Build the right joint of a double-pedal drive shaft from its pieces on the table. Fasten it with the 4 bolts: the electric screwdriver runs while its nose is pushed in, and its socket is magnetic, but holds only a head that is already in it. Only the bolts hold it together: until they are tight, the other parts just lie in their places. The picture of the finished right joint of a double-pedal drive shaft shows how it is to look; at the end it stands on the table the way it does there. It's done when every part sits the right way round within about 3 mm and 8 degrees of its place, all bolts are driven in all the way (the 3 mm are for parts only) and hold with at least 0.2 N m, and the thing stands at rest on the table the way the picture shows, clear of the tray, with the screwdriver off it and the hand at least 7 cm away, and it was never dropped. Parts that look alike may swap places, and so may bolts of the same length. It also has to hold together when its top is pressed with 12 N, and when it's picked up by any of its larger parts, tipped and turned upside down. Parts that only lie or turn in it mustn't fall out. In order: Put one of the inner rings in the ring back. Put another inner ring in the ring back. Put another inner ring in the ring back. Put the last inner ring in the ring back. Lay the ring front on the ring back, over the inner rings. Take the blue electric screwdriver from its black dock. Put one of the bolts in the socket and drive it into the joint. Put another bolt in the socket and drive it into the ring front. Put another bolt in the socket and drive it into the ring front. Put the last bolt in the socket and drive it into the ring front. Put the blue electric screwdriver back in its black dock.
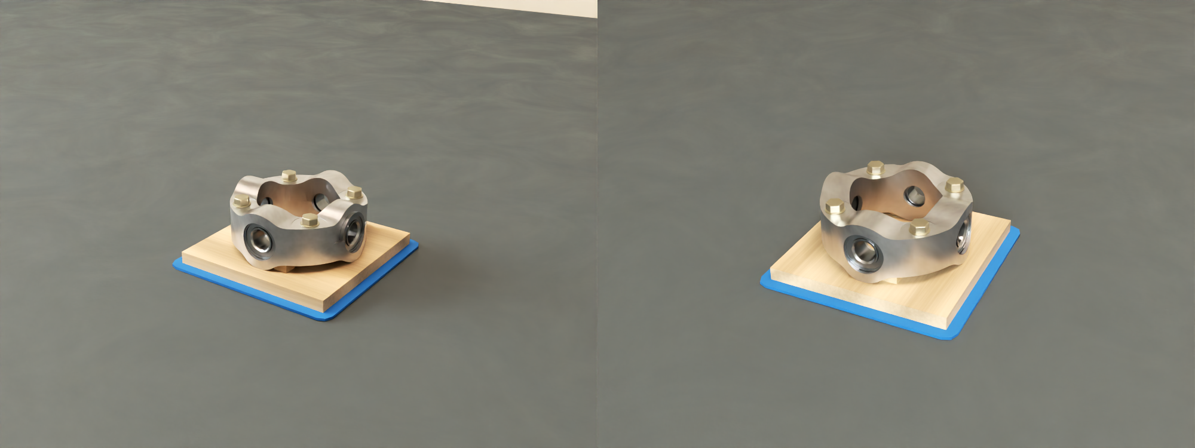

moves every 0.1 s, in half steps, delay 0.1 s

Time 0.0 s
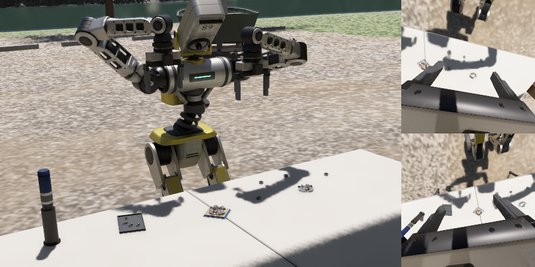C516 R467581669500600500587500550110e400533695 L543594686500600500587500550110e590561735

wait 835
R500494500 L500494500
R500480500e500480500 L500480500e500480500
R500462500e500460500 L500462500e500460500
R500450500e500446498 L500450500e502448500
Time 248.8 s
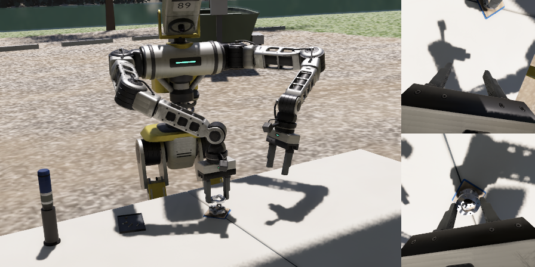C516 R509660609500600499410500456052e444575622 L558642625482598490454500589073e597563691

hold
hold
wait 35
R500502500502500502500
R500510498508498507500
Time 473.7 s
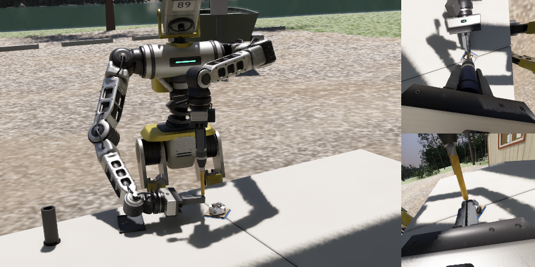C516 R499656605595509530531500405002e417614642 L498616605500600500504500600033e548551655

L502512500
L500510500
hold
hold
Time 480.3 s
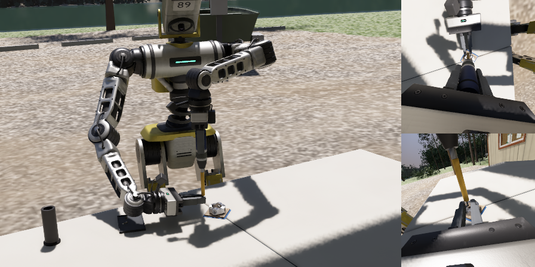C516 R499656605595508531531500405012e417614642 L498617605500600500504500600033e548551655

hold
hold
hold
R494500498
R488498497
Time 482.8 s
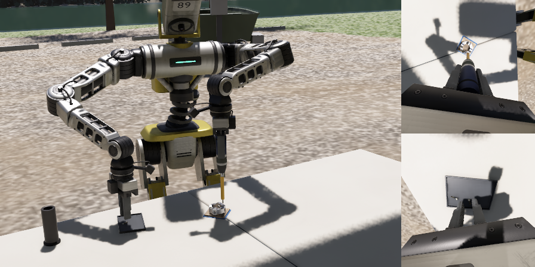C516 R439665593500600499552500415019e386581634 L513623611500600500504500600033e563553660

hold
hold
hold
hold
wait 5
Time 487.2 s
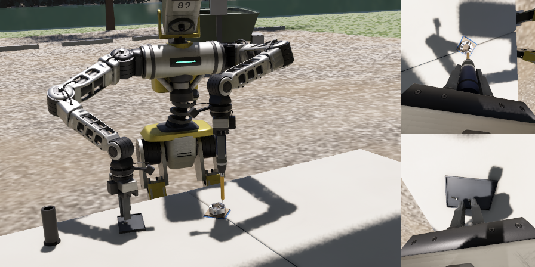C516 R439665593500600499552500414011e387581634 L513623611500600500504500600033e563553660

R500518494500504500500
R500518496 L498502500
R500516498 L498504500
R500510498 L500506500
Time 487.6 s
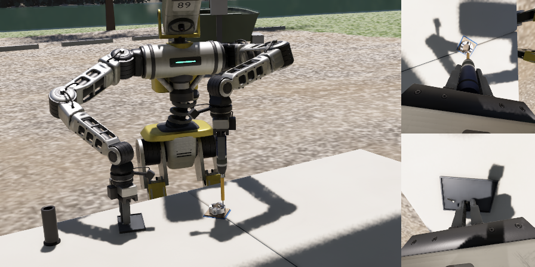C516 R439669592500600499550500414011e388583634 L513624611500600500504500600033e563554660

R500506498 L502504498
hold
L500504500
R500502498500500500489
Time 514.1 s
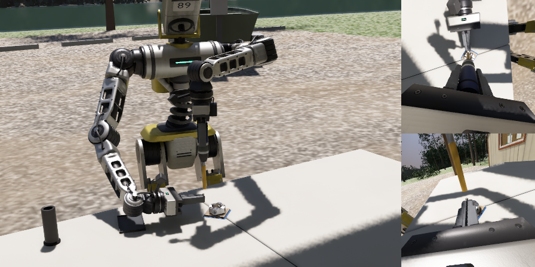C516 R499655605595507531531500405002e417615642 L499612605500600500504500600033e549550656

L494514500
L494516500e494502498
L498514500
L500510500
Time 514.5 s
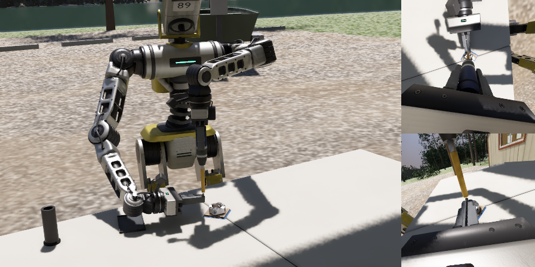C516 R499655605595507531531500405002e417614642 L498615605500600500504500600033e548551655

L500510502
L500514502
L502514500
L502512500
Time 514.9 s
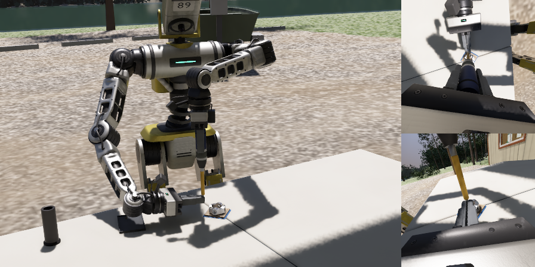C516 R498656605595509531531500405001e417615642 L498617605500600500504500600033e548552655

hold
hold
hold
L500504500
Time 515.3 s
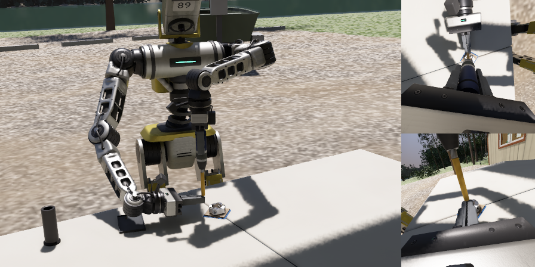C516 R499656605595508531531500405002e417614642 L498617605500600500504500600033e548552655

L500498500
L500494502
L500496502
hold
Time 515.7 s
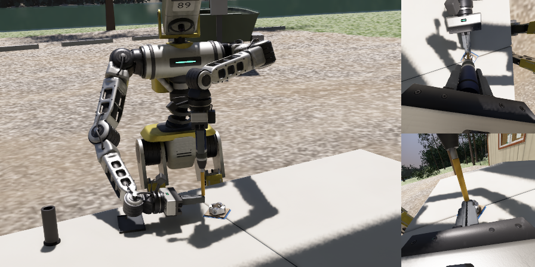C516 R499655605595508531531500405001e417614642 L498616605501600500504500600033e548551655

hold
hold
hold
hold
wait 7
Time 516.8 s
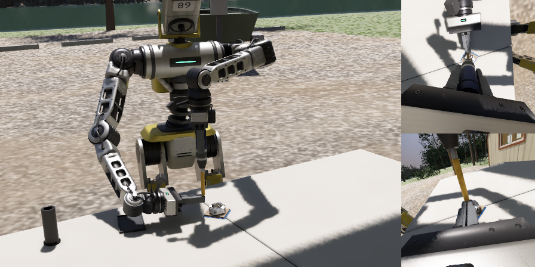C516 R499655605595508531531500405001e417614642 L498617605500600500504500600033e548551655

hold
hold
R500500500500500500514
R500500500500500500511
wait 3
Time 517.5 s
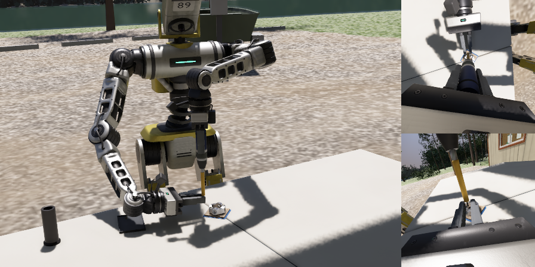C516 R499655605595508531531500405012e417614642 L498617605500600500504500600033e548551655

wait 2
R494500498
R488498497500500502500
R478498493504502506500 L506498500
R470498494509504513504 L512500499
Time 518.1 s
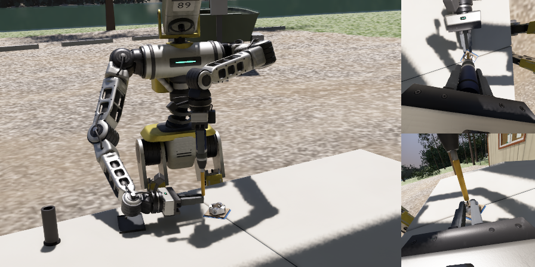C516 R495655604595510530530503405012e415614642 L499617605500600500504500600033e548551655

R457498493518508527500 L524502498
R451498493526512538500 L534502498
R448498495533516550500e415448491 L542502497
R448496495538518556500 L542504497
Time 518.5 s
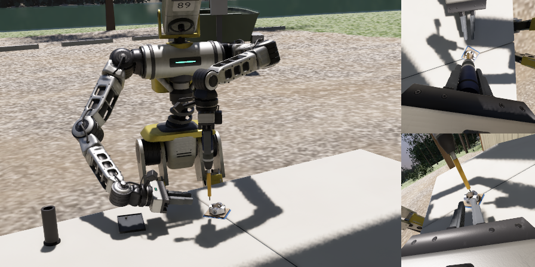C516 R486655603592529526518526405016e399607642 L505618604500600500504500600033e553552657

R446496497538520558500 L536510498
R446496499538524556504 L526516498
R444496500535528554500 L512516499
R442498498531530554500 L504514500
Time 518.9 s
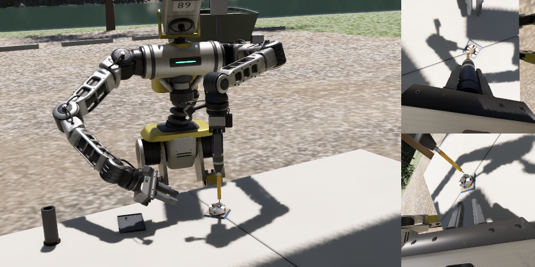C516 R474654602578558522485552416020e387593639 L511621604500600500504500600033e557553657

R444498498527536554500 L502510500
R444500496525540553500 L500508500
R444504496521544551500 L500504502
R444508496517548551500
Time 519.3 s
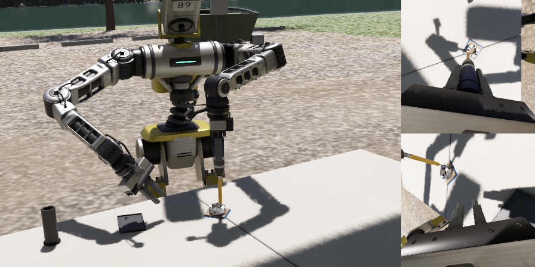C516 R460654601553584514437550440020e382581638 L511623604500600500504500600033e557554657

R444510496513552549500 L500498500
R439512494509554548500
R437512494503556546500
R437510494501556546500
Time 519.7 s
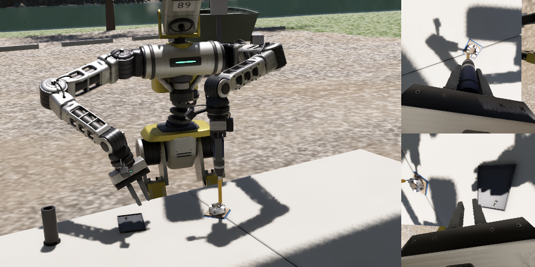C516 R447657600525597503407525474020e380575637 L511623604500600500504500600033e557554657

R444514498501552542500
R452518499500544536500
R466526500500532526500
R480530501501520516500
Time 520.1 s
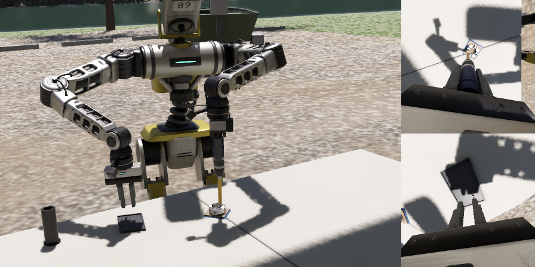C516 R438661600502600499400502503020e382575636 L511623604500600500504500600033e557554657

R490528501e511504491
R496520500500502502500
R500510500
hold
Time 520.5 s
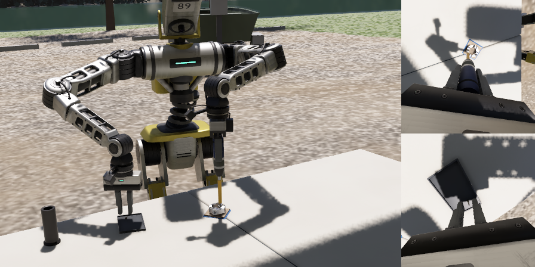C516 R438665600500600500400500505020e384576634 L511623604500600500504500600033e557555657

hold
hold
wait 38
R500500500500500500495
R498504500 L500500498
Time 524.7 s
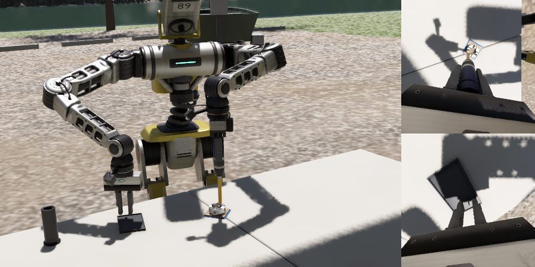C516 R438665600500600500400500505015e384576634 L511623604500600500504500600033e557555657

R498508500500500500496 L500502498
R498514500 L498504498
R500518500 L500504500
R500518502 L500506500
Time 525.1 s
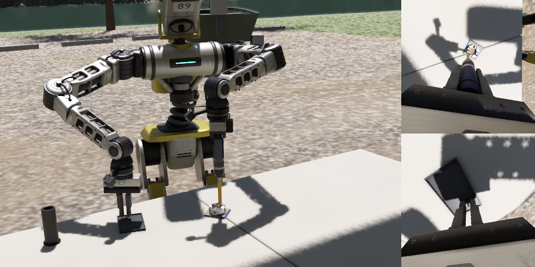C516 R437668600500600500400500505011e384577634 L511624603500600500504500600033e556555657

R500512502 L500506500
R500506502 L500506500
R500504500 L500504500
hold
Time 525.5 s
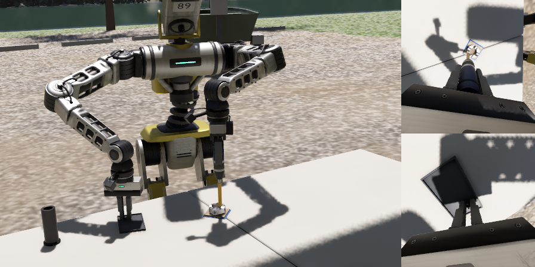C516 R437669600500600500400500505011e385578634 L511626603500600500504500600033e556556657

hold
R500502500500502500489
hold
R500502500500500500500
hold
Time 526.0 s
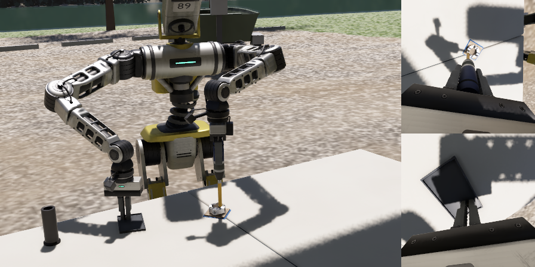C516 R437669600500600500400500506006e385578634 L511626603500600500504500600033e556556657

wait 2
R500500500
R502496498
R504492494
R507494492
R507500490
R504506494
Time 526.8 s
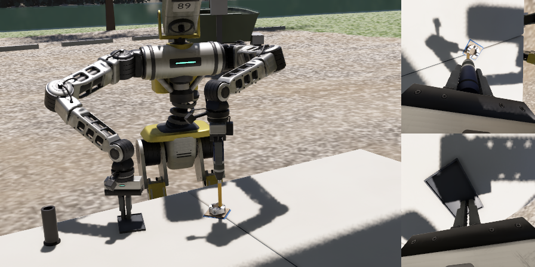C516 R439668599500600500400500505006e386578633 L511626603500600500504500600033e556556657

R500506498500500500515
R500504500500500500506
R500502500
hold
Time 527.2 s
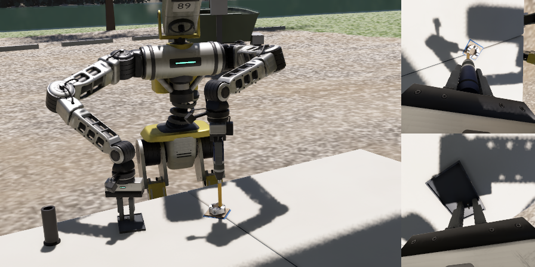C516 R439669598500600500400500505012e387578633 L511626603500600500504500600033e556556657

hold
hold
R498500500
R498496502
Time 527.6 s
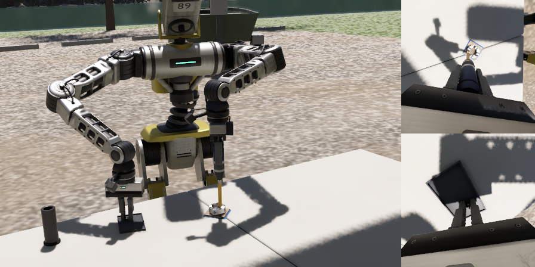C516 R439669598500600500400500506012e387578633 L511626603500600500504500600033e556556657

R500488504500500500505
R500480506
R501478510
R499482510
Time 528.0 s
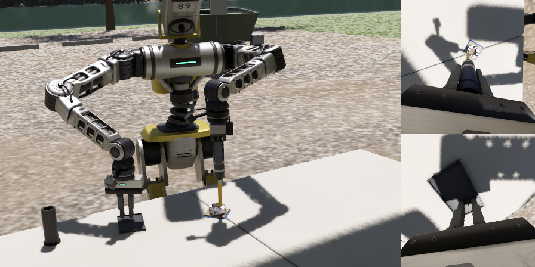C516 R439666600500600500400500506017e385577634 L511626603500600500504500600033e556556657

R499488508
R500494506
R500498502500500500503
R500500500
